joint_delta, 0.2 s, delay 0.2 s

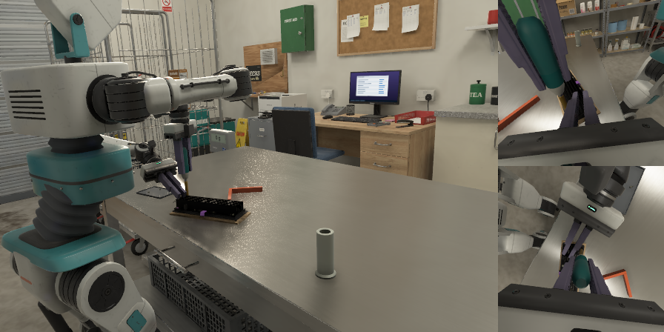R joints 93 16 -96 100 -89 84 -17, 406 -15 145, 0 0 -100, 98 18 0, 31. L joints 53 43 -85 99 -55 40 -82, 367 -20 67, -15 -87 -46, -98 18 0, 12. Torso joints 356. Base. Camera -490 -983 472, 77 59 -25, 59 -80 -6

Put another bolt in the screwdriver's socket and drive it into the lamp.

R496500497499498497499469 L501499496497496500504500 B500500500
